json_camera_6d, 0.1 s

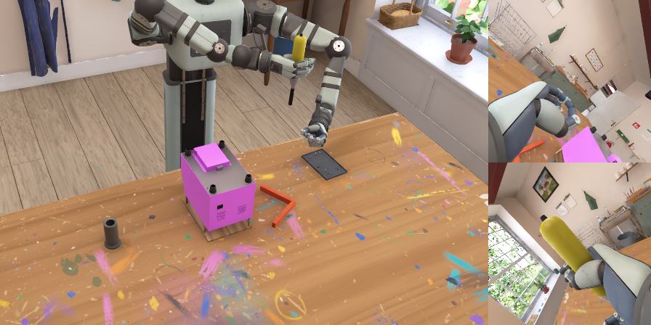R 191 -288 1547, 94 -19 29, 35 61 -71, 0, tips 11 44 98, 18 41 105, 3 37 103, -9 34 100. L 185 -79 1681, -78 16 -60, -58 -54 61, 0, tips 15 -34 90, 16 -45 91, 6 -37 53, -9 -36 46. Base. Camera 1218, 7 -77 -63
{"right": {"position": [0.191, -0.288, 1.547], "rotation": [0.043, -0.768, -0.640, 0.348, 0.611, -0.711], "gripper": 0.000, "thumb": [0.011, 0.044, 0.098], "index": [0.018, 0.041, 0.105], "middle": [0.003, 0.037, 0.103], "ring": [-0.009, 0.034, 0.100]}, "left": {"position": [0.185, -0.079, 1.681], "rotation": [0.234, -0.825, -0.514, -0.579, -0.543, 0.608], "gripper": 0.000, "thumb": [0.015, -0.034, 0.090], "index": [0.016, -0.045, 0.091], "middle": [0.006, -0.037, 0.053], "ring": [-0.009, -0.036, 0.046]}, "base": [0.000, 0.000, 0.000]}

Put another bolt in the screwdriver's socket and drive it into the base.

{"right": {"position": [0.192, -0.284, 1.549], "rotation": [0.053, -0.766, -0.641, 0.364, 0.612, -0.702], "gripper": 0.000, "thumb": [0.017, 0.064, 0.085], "index": [0.016, 0.022, 0.094], "middle": [0.005, 0.032, 0.100], "ring": [-0.010, 0.034, 0.100]}, "left": {"position": [0.185, -0.080, 1.681], "rotation": [0.234, -0.826, -0.514, -0.579, -0.543, 0.609], "gripper": 0.000, "thumb": [0.016, -0.039, 0.087], "index": [0.017, -0.040, 0.088], "middle": [0.006, -0.037, 0.053], "ring": [-0.009, -0.036, 0.047]}, "base": [0.000, 0.000, 0.000]}
